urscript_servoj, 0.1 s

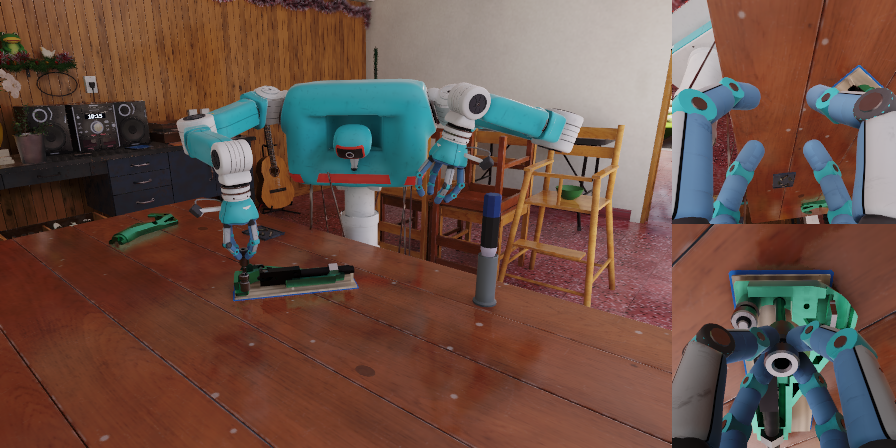R joints 76 35 -68 67 -98 87 69, 561 -171 851, -2 2 -100, -92 39 3, 13, tips 0 -14 122, 12 0 123, 0 13 122, -14 0 123. L joints 54 65 -37 116 -85 92 77, 410 240 959, 0 -29 -96, 96 28 -9, 45, tips 0 29 124, 30 0 123, 0 -30 123, -29 0 123. Torso joints 408. Base. Camera 1456 238 1216, -93 -20 -30, -21 98 -2
servoj([1.3180, 0.6042, -1.1800, 1.1726, -1.7085, 1.5199, 1.2016]) # right
rq_move(229) # right
set_thumb([0.000, -0.014, 0.122]) # right
set_index([0.012, 0.000, 0.123]) # right
set_middle([0.000, 0.013, 0.122]) # right
set_ring([-0.014, 0.000, 0.123]) # right
servoj([0.9506, 1.1268, -0.6400, 2.0305, -1.4773, 1.6109, 1.3392]) # left
rq_move(164) # left
set_thumb([0.000, 0.029, 0.124]) # left
set_index([0.030, 0.000, 0.123]) # left
set_middle([0.000, -0.030, 0.123]) # left
set_ring([-0.029, 0.000, 0.123]) # left
set_torso([0.408])
set_base([0.000, 0.000, 0.0000])

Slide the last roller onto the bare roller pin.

servoj([1.3117, 0.6010, -1.1831, 1.1695, -1.7133, 1.5113, 1.1997]) # right
rq_move(255) # right
set_thumb([0.000, -0.007, 0.119]) # right
set_index([0.004, -0.001, 0.119]) # right
set_middle([-0.002, 0.002, 0.116]) # right
set_ring([-0.003, -0.001, 0.118]) # right
set_thumb([0.000, 0.028, 0.123]) # left
set_index([0.029, 0.000, 0.123]) # left
set_middle([0.000, -0.029, 0.123]) # left
set_base([0.000, 0.000, 0.0005])
